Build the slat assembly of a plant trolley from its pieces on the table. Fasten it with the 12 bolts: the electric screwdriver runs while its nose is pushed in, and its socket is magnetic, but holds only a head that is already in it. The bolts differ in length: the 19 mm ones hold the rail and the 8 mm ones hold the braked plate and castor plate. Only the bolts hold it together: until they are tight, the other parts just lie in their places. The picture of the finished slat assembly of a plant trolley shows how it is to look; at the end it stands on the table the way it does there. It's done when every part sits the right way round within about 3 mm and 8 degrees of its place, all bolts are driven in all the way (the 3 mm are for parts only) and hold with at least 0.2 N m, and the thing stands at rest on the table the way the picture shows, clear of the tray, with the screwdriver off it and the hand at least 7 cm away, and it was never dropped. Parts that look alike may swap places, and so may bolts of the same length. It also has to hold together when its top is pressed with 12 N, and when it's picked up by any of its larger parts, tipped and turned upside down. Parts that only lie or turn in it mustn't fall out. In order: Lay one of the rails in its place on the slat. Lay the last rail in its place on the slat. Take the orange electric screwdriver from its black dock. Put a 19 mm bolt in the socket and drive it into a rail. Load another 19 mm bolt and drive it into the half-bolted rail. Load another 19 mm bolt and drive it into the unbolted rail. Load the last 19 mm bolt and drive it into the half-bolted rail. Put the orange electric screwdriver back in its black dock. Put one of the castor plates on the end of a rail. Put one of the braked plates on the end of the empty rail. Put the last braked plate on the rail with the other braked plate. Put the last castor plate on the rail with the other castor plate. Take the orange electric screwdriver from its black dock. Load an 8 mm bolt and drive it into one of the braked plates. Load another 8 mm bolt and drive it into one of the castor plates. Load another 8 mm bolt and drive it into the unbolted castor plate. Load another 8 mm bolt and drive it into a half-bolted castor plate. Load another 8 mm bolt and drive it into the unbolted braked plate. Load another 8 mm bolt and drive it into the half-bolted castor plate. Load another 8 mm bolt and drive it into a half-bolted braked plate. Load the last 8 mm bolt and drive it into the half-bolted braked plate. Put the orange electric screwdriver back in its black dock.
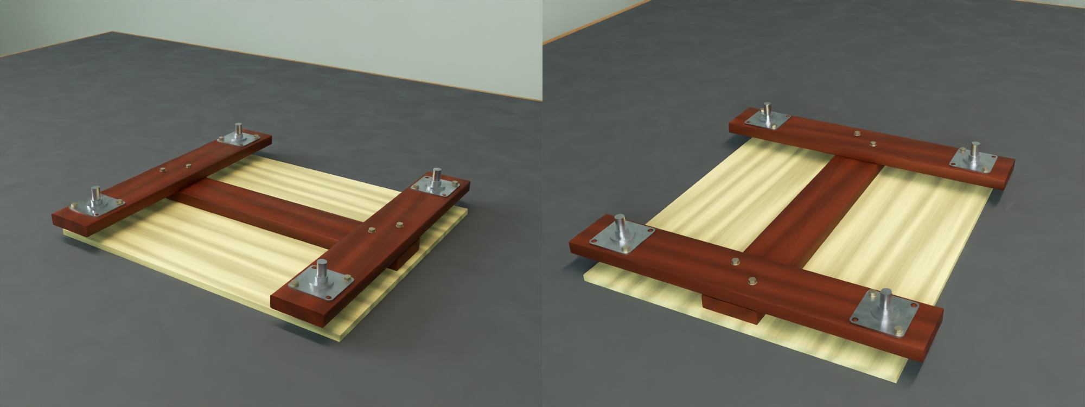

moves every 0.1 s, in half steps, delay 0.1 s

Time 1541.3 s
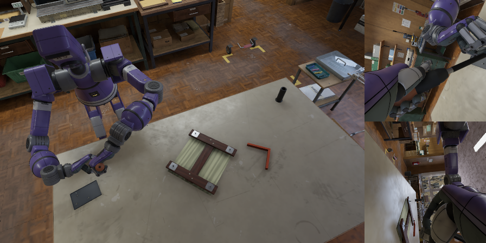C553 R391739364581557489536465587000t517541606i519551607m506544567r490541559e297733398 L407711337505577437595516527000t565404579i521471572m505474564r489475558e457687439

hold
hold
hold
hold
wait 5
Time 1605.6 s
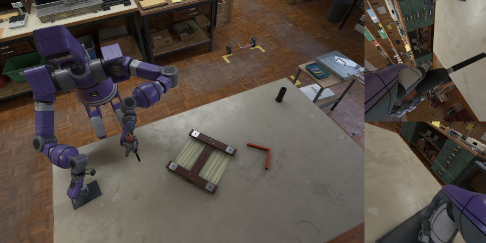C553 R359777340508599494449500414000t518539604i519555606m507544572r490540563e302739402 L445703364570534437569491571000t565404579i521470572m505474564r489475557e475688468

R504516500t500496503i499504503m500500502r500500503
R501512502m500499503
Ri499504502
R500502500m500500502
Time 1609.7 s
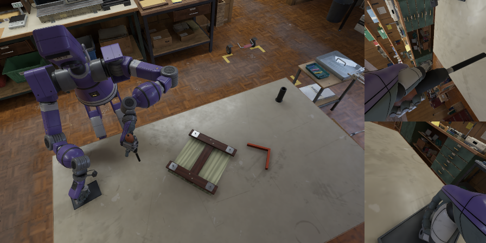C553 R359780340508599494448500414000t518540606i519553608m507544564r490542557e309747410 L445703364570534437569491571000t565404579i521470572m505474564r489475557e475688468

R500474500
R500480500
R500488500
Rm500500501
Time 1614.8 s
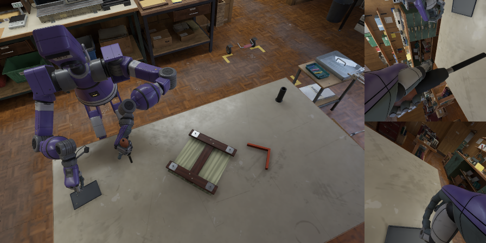C553 R366751345501600494515494401000t518540606i520553608m507544564r490542557e300738402 L438704358558545433577494563000t565404579i521470572m505474564r489475557e473686464

R511478512496462505500 L480498483507510510500
R512480510496462505500 L482498482507510510500
R513482511497462504500e481482490 L482500482507510510500e492488484
R512484510497462504500 L481500481506510511500
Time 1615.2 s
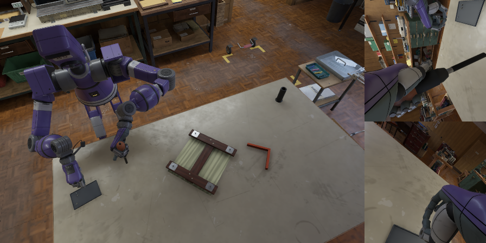C553 R368746348499600491542493410000t518540606i520553608m507544564r490542557e297735400 L434704354550552431582496557000t565404579i521470572m505474564r489475557e472685460

R513486511495460503500 L480500479506510511500
R513488511495462503500 L481502481507510510500
R511488512495462503500 L482500482507510510500
R511492512495462503500 L481500481507510510500
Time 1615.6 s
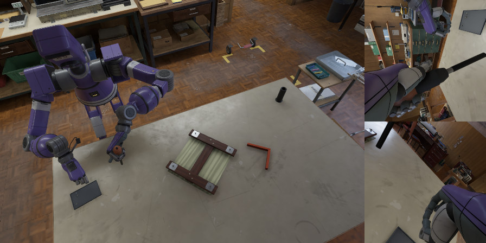C553 R371743350499599487567491426000t518540606i520553608m507544564r490542557e293732398 L429705349541559430586500551000t565404579i521470572m505474564r489475557e470684456

R510496511496462500500 L481498481506508508500
R512498510496462500500 L479500482506508508500
R510498511494462501500 L482500482507510510500
R511498512494462501500 L482500482506510511500
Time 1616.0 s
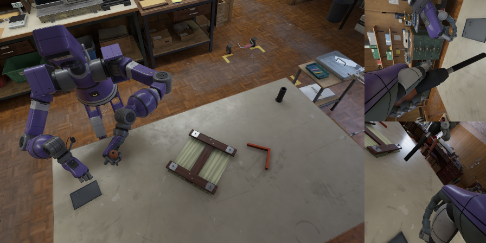C553 R373742352502599483585490448000t518541606i520553608m507544564r490542557e290730398 L425705345533564431589503545000t565404579i521470572m505474564r489475557e467683452

R512498514493462499500 L482500482506508511500e488494481
R511500512492462497500 L480500483507508510500
R510500511491464496500t500501500 L483498484506508508500
R510498511490464494500i500496497 L483498484506510508500
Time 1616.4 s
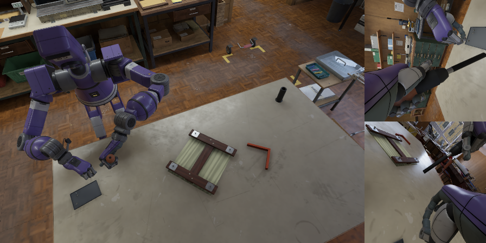C553 R376742354507597479596487475000t518541606i520553608m507544564r490542557e288729397 L420705341524569432592507539000t565404579i521470572m505474564r489475557e464683448

R508500511490464494500 L485500485506508508500
R508500511489464492500 L483498484504508507500
R508498511488464490500 L484498486504506507500
R508498511487464489500 L485500490505506506500
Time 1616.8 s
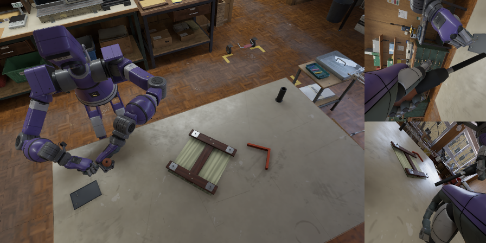C553 R378742356517595475598482499000t517540606i519553608m507544564r490542557e286729398 L417706338517572433593510534000t565404579i521470572m505474564r489475557e461684443

R510500511486466487500 L486502491505506506500
R510500511486466487500 L486502491503506505500
R507498510485468485500 L488502490503504505500
R508496511484468483500 L487502493505504504500
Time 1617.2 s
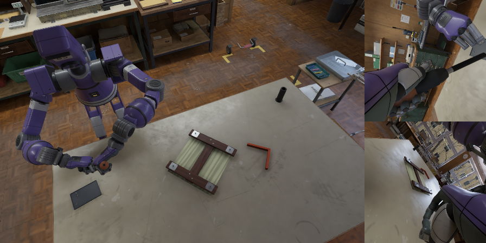C553 R381742359532591472593475526000t517540606i519553608m507544564r490542557e285730399 L414706336511575434594513531000t565404579i521470572m505474564r489475557e458685440

R508498511486468482500 L487504498504504503500
R508498511486468482500 L486506499502502504500
R507498510485468481500 L488506499502502504500
R509498509485470481500 L489506501
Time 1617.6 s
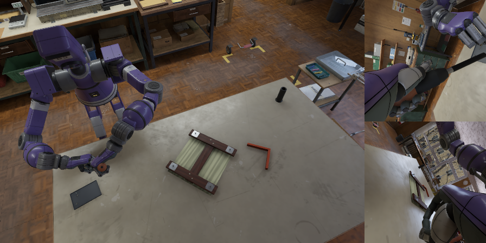C553 R384741361552581473578468554000t517540606i519553608m507544564r490542557e286732401 L411708335507576436595516528000t565404579i521470572m505474564r489475557e456687438

R509498509486470482500 L488508504503502501500
R509498509486470482500 L487508505
R508498507485470481500 L488506507
R506500508486472482500 L492506506
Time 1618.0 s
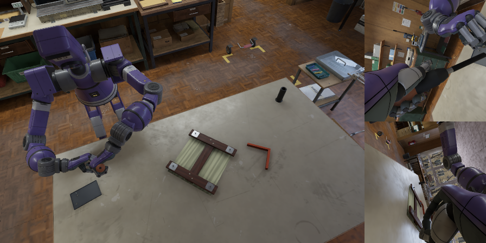C553 R386740363569570479559464573000t517540606i519553608m507544564r490542557e290735401 L408710335506577436595516527000t565404579i521470572m505474564r489475557e456688438

R505500506490476485500 L495506507501500502500e505496504
R505498504492480489500 L497504506
R505498504493484490500 L496500505
R504500503495488494500 L496502502
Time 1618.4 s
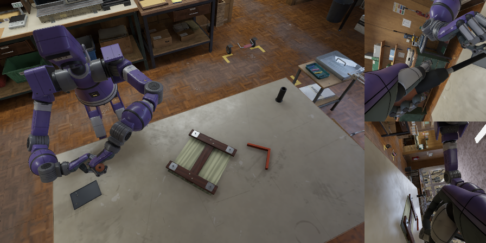C553 R388739365579560486541465584000t517540606i519553608m507544564r490542557e294736401 L407711337505577436595517527000t565404579i521470572m505474564r489475557e456687438

R503500501495492496500 L496502502
hold
hold
R500500500500500500500
